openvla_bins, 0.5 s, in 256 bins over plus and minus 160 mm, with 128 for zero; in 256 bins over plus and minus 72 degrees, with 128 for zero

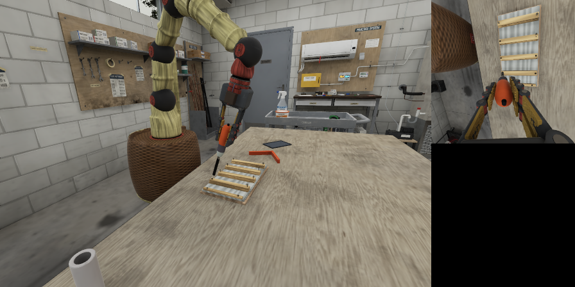R 31 -21 681, -22 88 42, 84 39 -37, 34. Base. Camera 1141, -3 -95 -29

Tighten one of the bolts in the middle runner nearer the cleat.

113 103 173 115 135 105 46 128 128 128
